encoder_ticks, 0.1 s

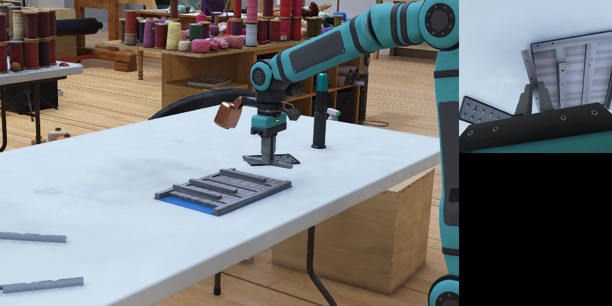R joints 14 5 109 0 66 -15, 664 -147 60, -1 0 -100, -2 100 0, 14. Base. Camera -322 1526 572, 54 -81 -25, -83 -56 2
2204,2107,3286,2047,2797,1878,14,0,0,2048

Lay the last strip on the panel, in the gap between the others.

2131,2122,3267,2055,2804,1975,0,0,0,2048
